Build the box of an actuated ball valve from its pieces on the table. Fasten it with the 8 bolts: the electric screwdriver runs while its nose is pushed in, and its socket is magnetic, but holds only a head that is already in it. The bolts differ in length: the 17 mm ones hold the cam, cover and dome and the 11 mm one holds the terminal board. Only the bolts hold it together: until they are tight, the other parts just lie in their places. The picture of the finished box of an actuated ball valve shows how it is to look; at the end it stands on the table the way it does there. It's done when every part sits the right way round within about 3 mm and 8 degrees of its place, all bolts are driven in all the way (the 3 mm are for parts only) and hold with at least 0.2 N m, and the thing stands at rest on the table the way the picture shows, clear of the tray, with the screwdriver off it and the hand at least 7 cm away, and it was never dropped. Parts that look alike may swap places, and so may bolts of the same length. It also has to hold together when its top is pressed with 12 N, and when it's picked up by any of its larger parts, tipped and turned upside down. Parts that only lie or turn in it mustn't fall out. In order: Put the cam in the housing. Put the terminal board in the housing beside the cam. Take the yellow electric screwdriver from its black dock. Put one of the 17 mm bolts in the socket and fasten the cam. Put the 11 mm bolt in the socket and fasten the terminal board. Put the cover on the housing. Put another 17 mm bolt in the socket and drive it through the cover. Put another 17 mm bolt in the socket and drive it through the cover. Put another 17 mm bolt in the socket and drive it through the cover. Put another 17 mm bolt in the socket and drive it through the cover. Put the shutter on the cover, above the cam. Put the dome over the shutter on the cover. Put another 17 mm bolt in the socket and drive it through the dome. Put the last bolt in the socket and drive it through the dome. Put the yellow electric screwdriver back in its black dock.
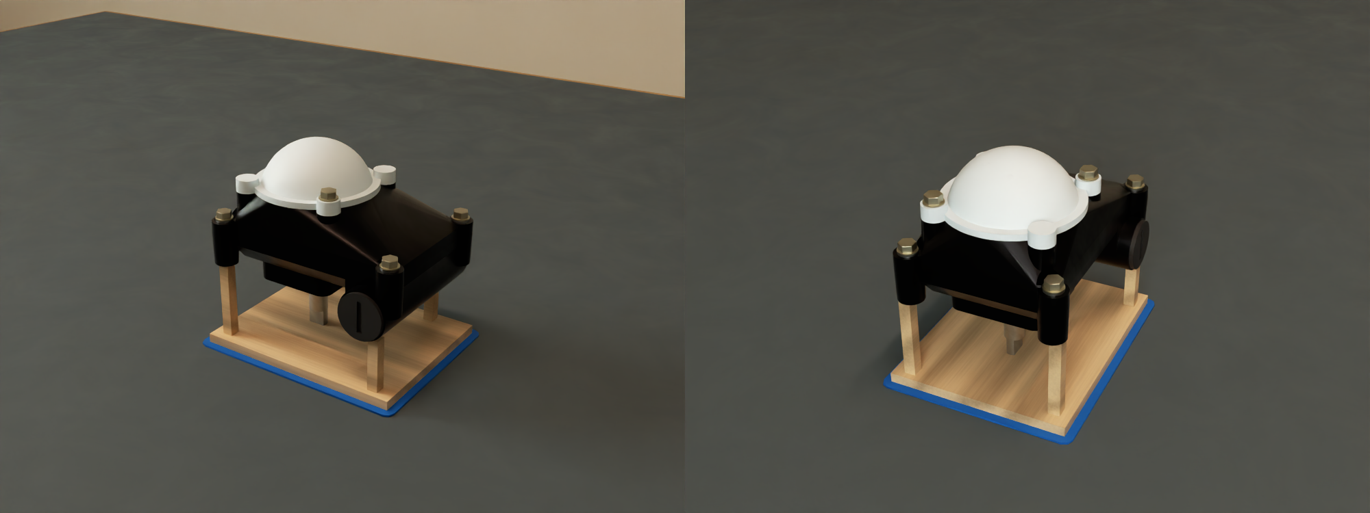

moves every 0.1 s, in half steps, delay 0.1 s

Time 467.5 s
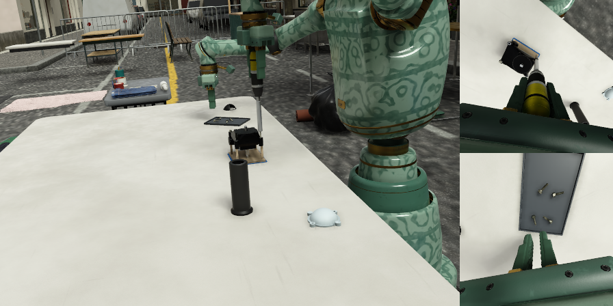C518 R478594688500600500490500400013e541541722 L515549559499600499547500412031e555479500

L500498500
L501500503
hold
L499500502
L500500500
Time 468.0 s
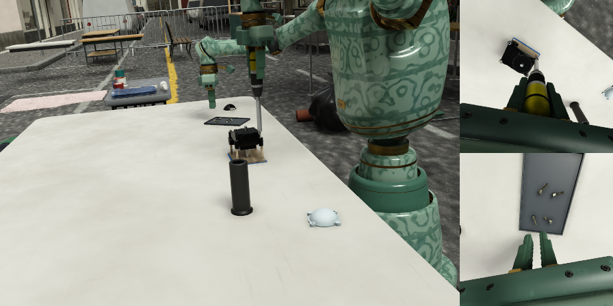C518 R478594688500600500490500400013e541541722 L515549559499600499547500412031e555479500

L501500498
L503500499
L503502499
L502504501
L500506500
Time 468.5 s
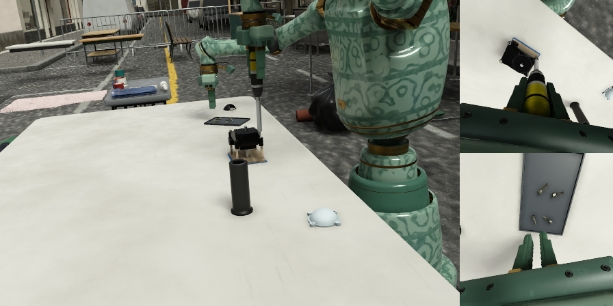C518 R478594688500600500490500400013e542541722 L515549559499600499547500412031e555479500

L500506500
L501508498
L500498500
hold
L500498500
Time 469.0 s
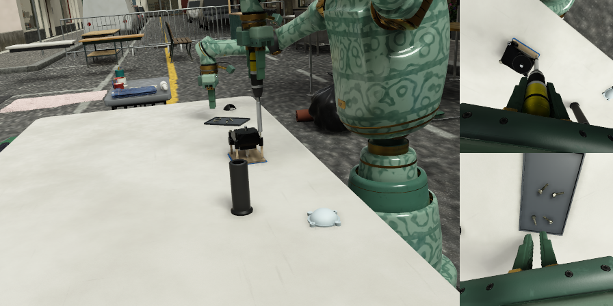C518 R478594688500600500490500400013e541541722 L515549559500600500547500412031e555480500

hold
hold
hold
hold
hold
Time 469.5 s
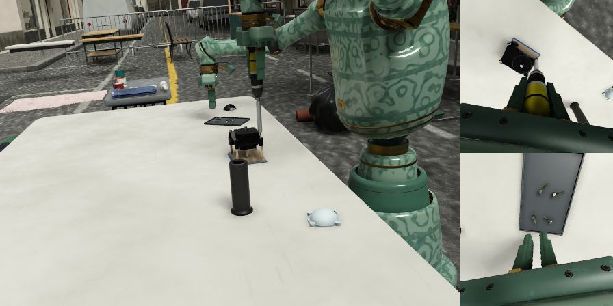C518 R478594688500600500490500400013e541541722 L515549559500600500547500412031e555480500

L503498499
L503500499
L503504499
L502504501
L502504501
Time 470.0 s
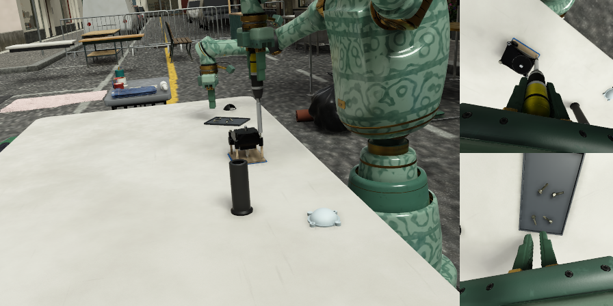C518 R478594688500600500490500400013e542541722 L515550558499600500547500412031e555480500

L502502501
L500502500
L500502500
hold
hold
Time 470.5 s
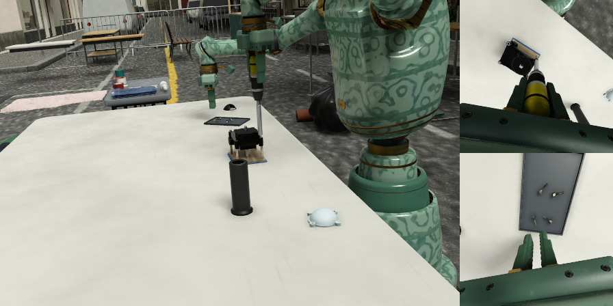C518 R478594688500600500490500400013e541541722 L515551559499600500547500412031e555481500

hold
L503500499
L502500501
hold
L501502503
L502502501
hold
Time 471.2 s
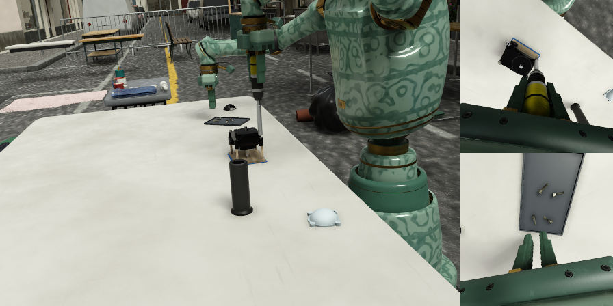C518 R478594688500600500490500400013e541541722 L515551559499600499547499412031e554481500

hold
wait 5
L500506500
hold
L500506500
L503506499
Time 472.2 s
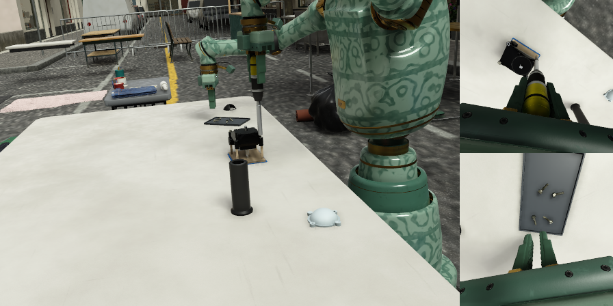C518 R478594688500600500490500400013e541541722 L515552559499600499547500412031e554481500

L503506499
L500506500
L500508500
hold
hold
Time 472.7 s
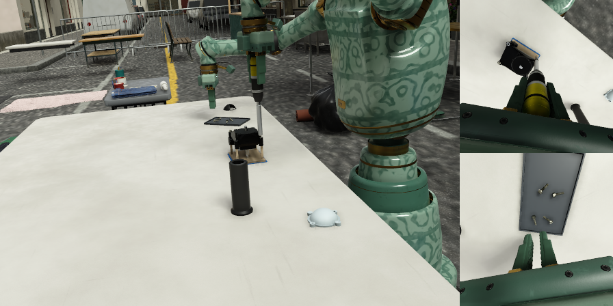C518 R478594688500600500490500400013e542541722 L515552559499600499547500412031e554481500

L501508498
hold
hold
L502508501
hold
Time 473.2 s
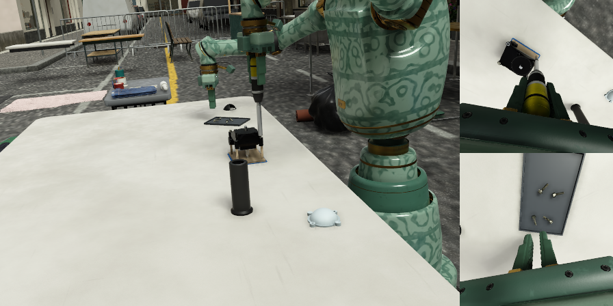C518 R478594688500600500490500400013e541541722 L515553559499600499547500412031e554481500

hold
L500508500
hold
hold
hold
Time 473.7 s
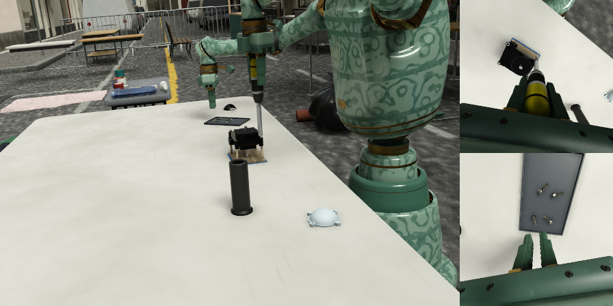C518 R478594688500600500490500400013e541541722 L515553559499600499547500412031e554481500

L501508498
hold
L500508500
L502508501
hold
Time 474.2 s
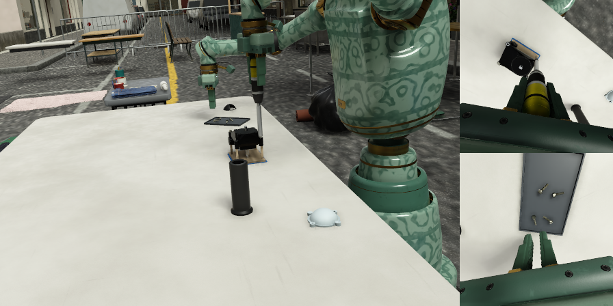C518 R478594688500600500490500400013e541541722 L515553559499600499547500412031e554482500

L501508498
hold
L500508500
hold
L502510501
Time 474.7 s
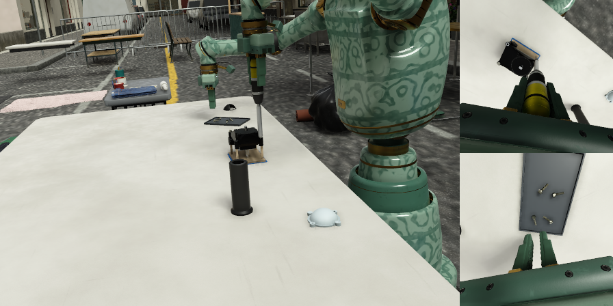C518 R478594688500600500490500400013e541541722 L515553559499600499547500412031e554482500

hold
L501508498
hold
hold
L500508500
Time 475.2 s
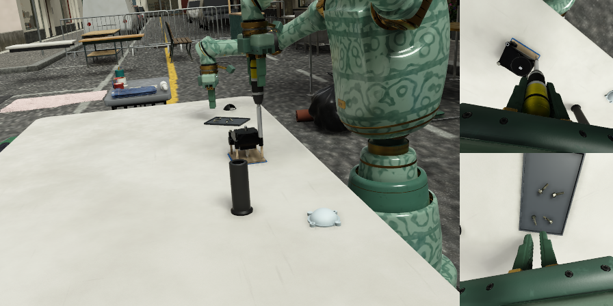C518 R478594688500600500490500400013e541541722 L515554559499600499547500412031e554482500

hold
hold
L503510499
hold
L500508500
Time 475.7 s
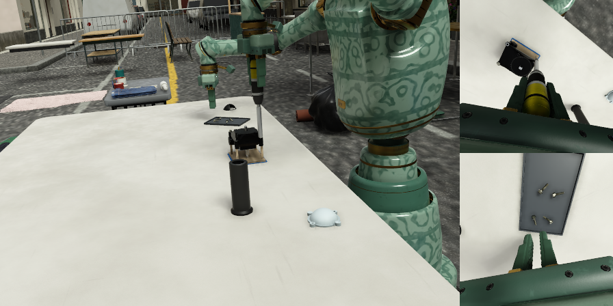C518 R478594688500600500490500400013e541541722 L515554559499600499547500412031e554482500

L500508500
hold
hold
hold
hold
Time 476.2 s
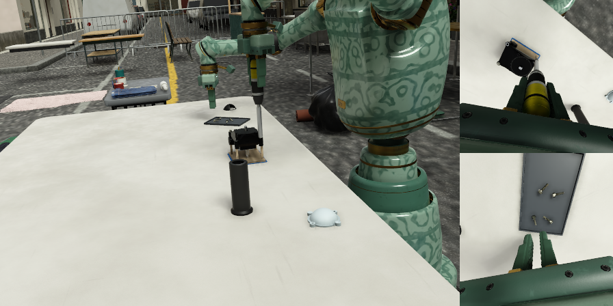C518 R478594688500600500490500400013e541541722 L515554559499600499547500412031e554482500

Le500490504
hold
hold
hold
hold
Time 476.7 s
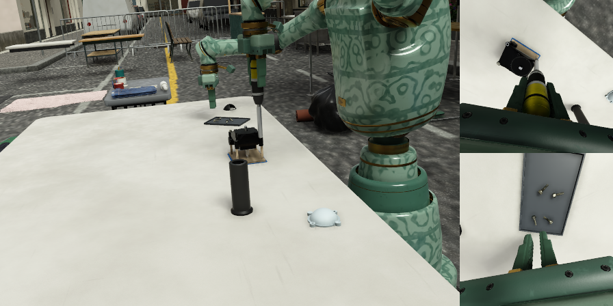C518 R478594688500600500490500400013e542540722 L515554559499600499547500412031e554480501

hold
hold
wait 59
R500502500
R503508499 L500504500
R507516499500498500500 L500498500
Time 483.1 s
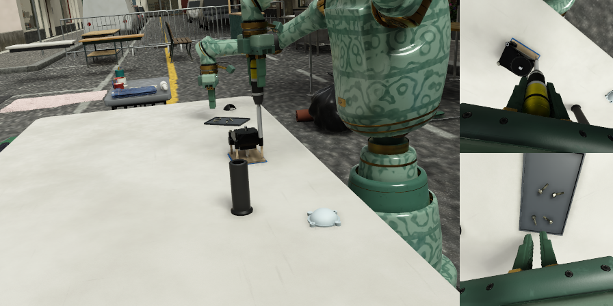C518 R478594688500600500490500400013e542541722 L515554559499600499547500412031e554480501

R510532498500496500500 L503494499
R511542497500494500500 L504494500
R509536496 L504490500
R504524500 L502484501
R502514501 L500478500
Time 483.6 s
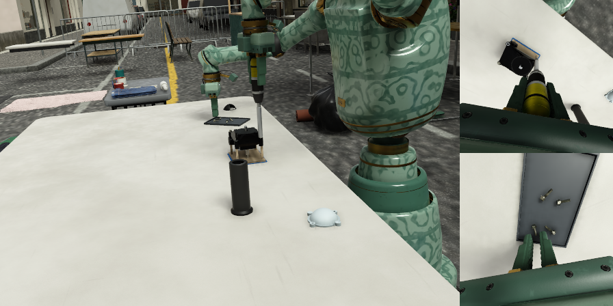C518 R480603687500600500494500400013e544544721 L515553559499600499547500412031e555479500

R502508501 L500472500
R502506501 L498456499
R502506501 L498442504
R502504501 L494436529
R501502503500500500487 L489436557
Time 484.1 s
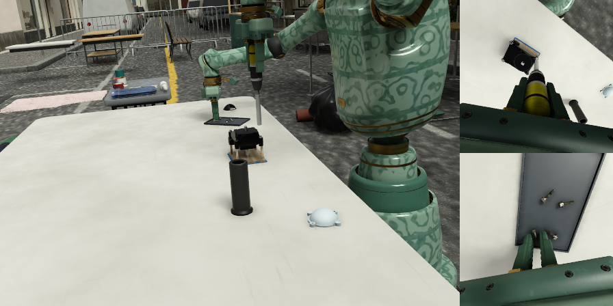C518 R480606687500600500494500400013e544545721 L515543559499600500547500412031e557474501

L481448576
L475464584
L474472586
L478474583
L484478571
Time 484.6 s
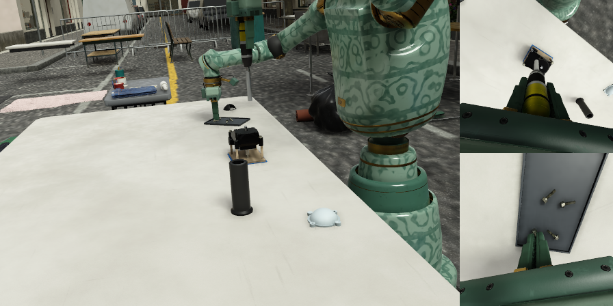C518 R480606688500600500494500400003e544545721 L509530579500600499547499412031e550466520

L488484554
L491488536
L494492521
L498492513
L499494506
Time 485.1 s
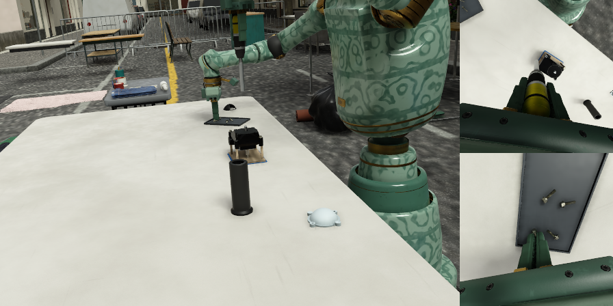C518 R480606688500600500494500400003e544545721 L506526592499600499547500412031e546464532

L500494504
hold
hold
L501498498
hold
hold
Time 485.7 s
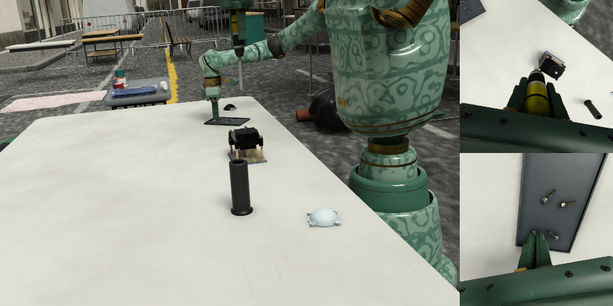C518 R480606688500600500494500400003e544545721 L505526593499600499547500412031e546464533

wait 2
R500496500
R501492498
R503484499
R503478499
R504468488493506496500
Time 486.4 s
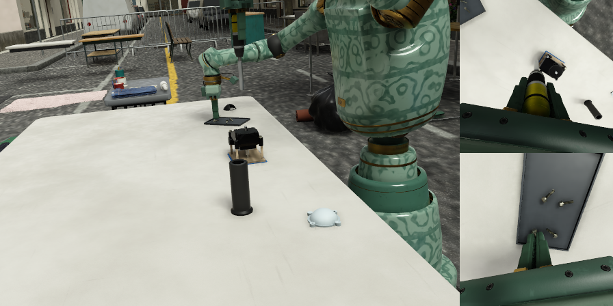C518 R480604688500600500494500400003e544545721 L505526593499600499547500412031e546464533

R507460477482514491500
R511456456473522486500
R515456436465528480500
R518458426463530476500
R520460421464528475500
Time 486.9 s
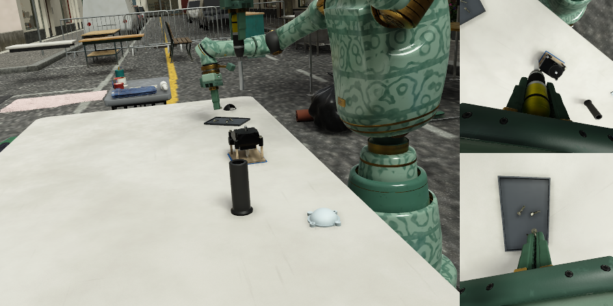C518 R483593676510597477474481405003e542541722 L505526593499600499547500412031e546464533

R521462416464528473500
R521466414465526471500
R521470414466526469500
R521472416467524467500
R519472415468522466500e493524474
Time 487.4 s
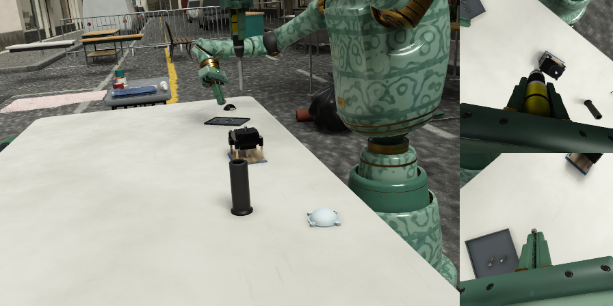C518 R488584654524580445444465425003e539542718 L505526593499600499547500412031e546464533

R518472413469520464500
R518472413471520465500
R519470415472518463500
R522470417472516463500
R526472419472514463500
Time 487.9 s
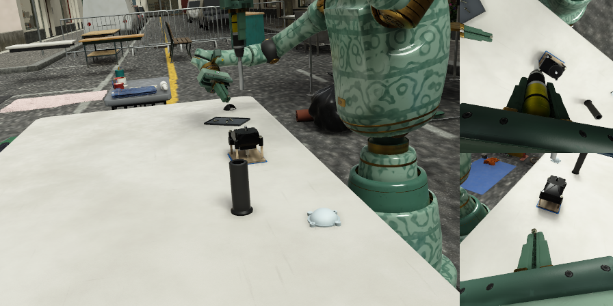C518 R493576630534550421421471447003e537548711 L505526593499600499547500412031e546464533

R527474417473510461500
R523476415474508459500
R521480419476508463500
R524486427477506466500e513546448
R523490438482504473500e518548448
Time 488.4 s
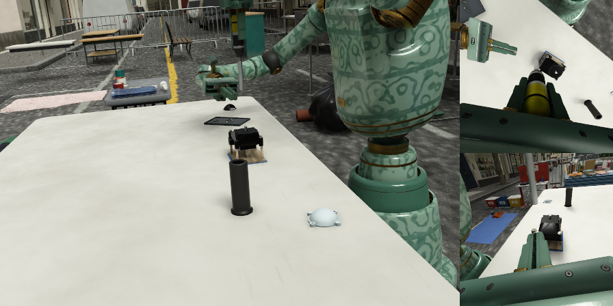C518 R499570607539516409409491459003e537557700 L505526593499600499547500412031e546464533

R520496447488502480500
R516498463494500490500
R513500475497500496500
R508500484
R505500491
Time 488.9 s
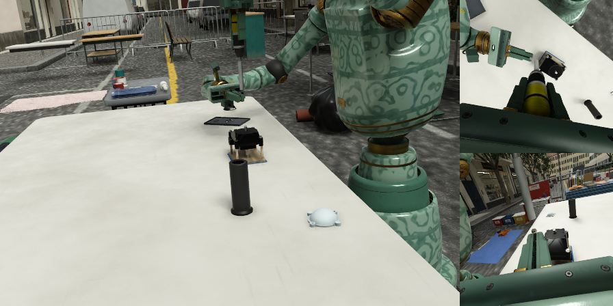C518 R504570596540503408408500460003e540565690 L505526593499600499547500412031e546464533

R502500496
hold
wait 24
L502498501
L499500506
L495502511
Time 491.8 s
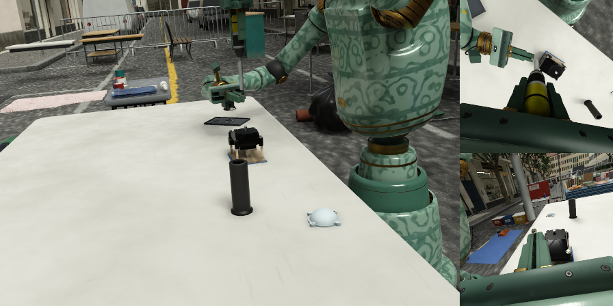C518 R504570595540503408408500460003e540565690 L505526593499600499547500412031e546464533

L495502511
L498502508
L501502507
L502502505
L501504503
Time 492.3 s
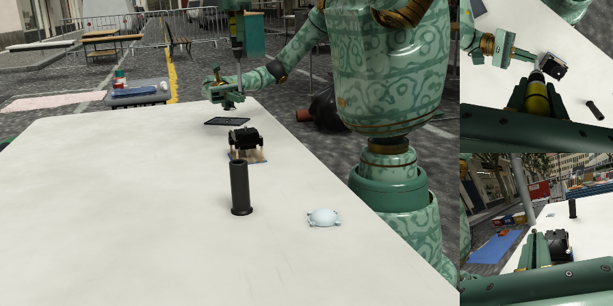C518 R504570595540503408408500460003e540565690 L504527596499600499547500412031e544465536

L502504501
R503498499
L501500498
L501500498
L502502501
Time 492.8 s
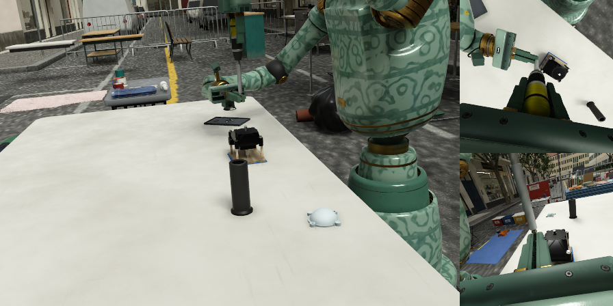C518 R504570595540503408408500460003e540565690 L504528596499600499547500412031e544466536

L502502501
hold
L500500500
hold
L499500502
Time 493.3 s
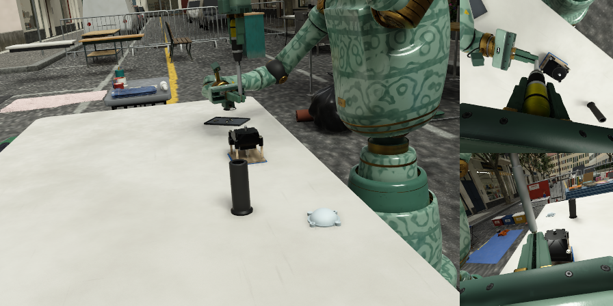C518 R504570595540504408408500460003e540565690 L504529596499600500547500412031e544466536

hold
hold
L499498502
R502496501504500502500
R501498503507500504500
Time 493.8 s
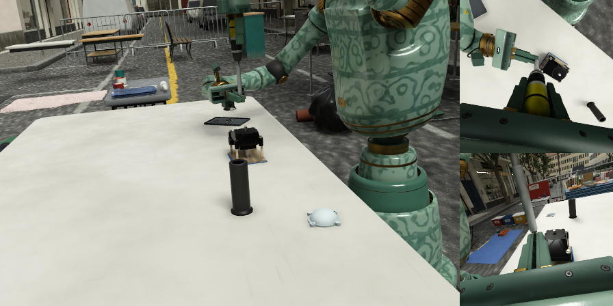C518 R504570595540504408408500460003e540565690 L504529596500600499547499412031e543466537

R502498501509500505500 L502500501501506503500
R502498501509500505500 L503500499501516503500
R502498501509500505500 L502500501501532503500
R502498501507500504500 L500500500500550500500
L500500500500562500500
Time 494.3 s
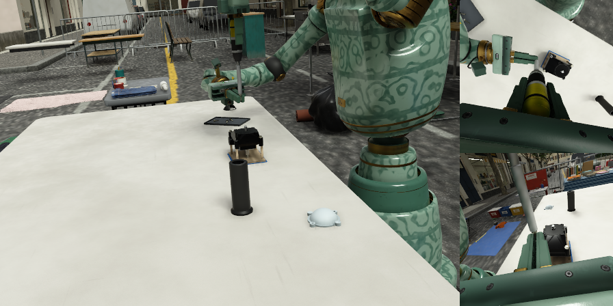C518 R504570596539514409408499461003e539563692 L504529596499600499530500405031e543468536

L501500498501568503500
L501500498502570501500
L500500500500572500500
L502502501499572502500
L502502501499572502500
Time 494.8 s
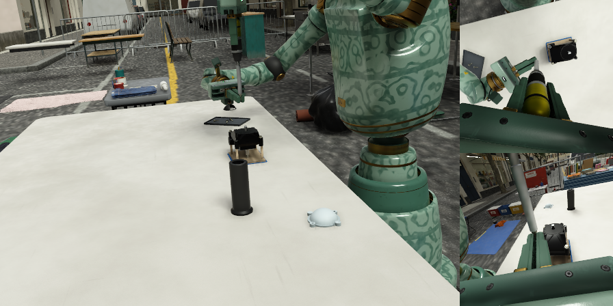C518 R504570596539515409408500461003e538562692 L504529596500600500465500406031e539475533

L500500500500570500500
L500500500500564500500
L502498501501536503500
L504498502501504503500
L504496502500474500500
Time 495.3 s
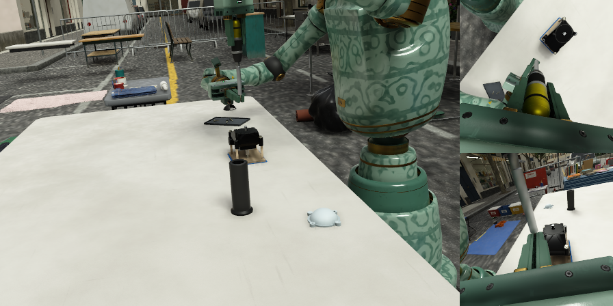C518 R504570596539515409408500461003e538562692 L504530596499600501424500435031e537482532

L502498501500452500500
L502498501500440500500
L502496501500438500500
L502498501500444500500
L502498501502454501500
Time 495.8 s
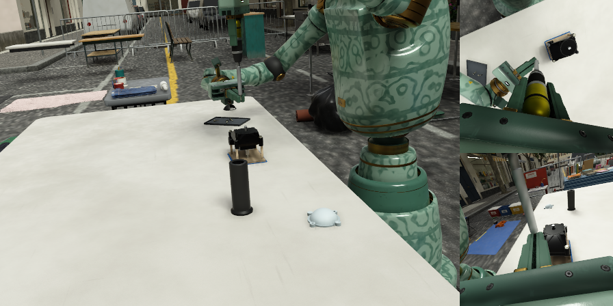C518 R504570596539515409408500461003e538562692 L504530596499600500463500407031e539477533

L500498500502474501500
hold
L502498501
hold
hold
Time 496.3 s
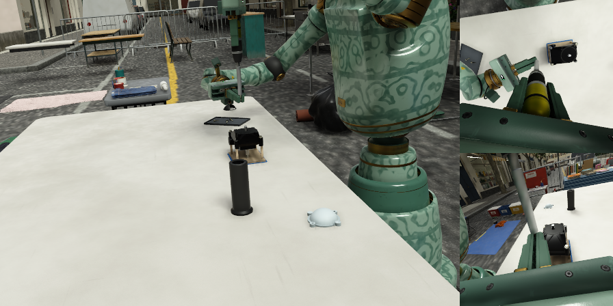C518 R504570596539515409408500461002e538562692 L504530596499600500479500402031e540474533

hold
hold
hold
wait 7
R503500499502500501515
R503500499502500501511
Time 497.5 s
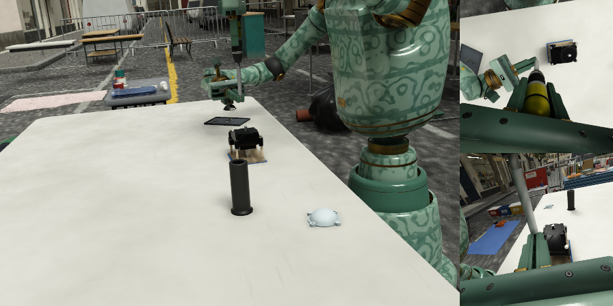C518 R504570596539515409408500461002e538562692 L504530596499600500479500402031e540474533

hold
L501498498500498500500
hold
R498498504 L504496497
R496498507 L505496496
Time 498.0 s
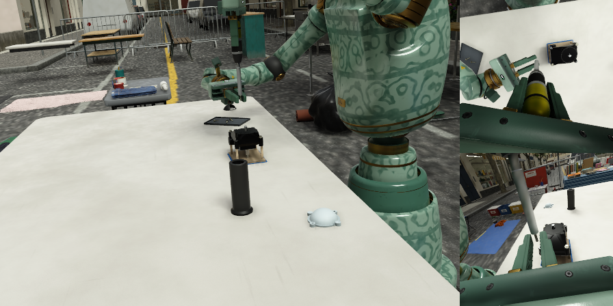C518 R504570596539515409408500461013e538562693 L504530596499600500480500402031e540474533

R497498510 L505496494
R495496513 L507496490500502500500
R494494521 L508494488500506500500
R491496527500498504500 L508496484500512500500
R489500535501496521500 L511500479498524499500
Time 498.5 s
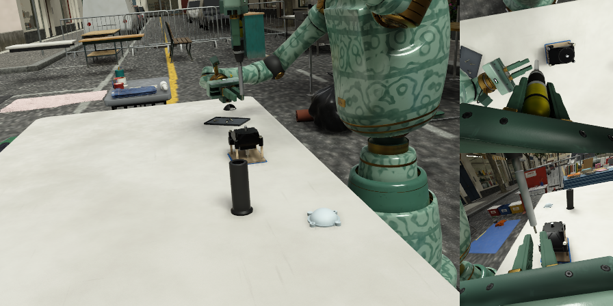C518 R502569600539516409408499461013e538561694 L505529594499600501476500403031e541474530

R488504541504494536500 L514504473498536499500
R489506548506488550500 L516508470500548500500
R490508555507484560500 L517514471500556500500
R490510558507480564500 L516518472500560500500
R492512559508476563500e504486522 L516522477500560500500e496548469
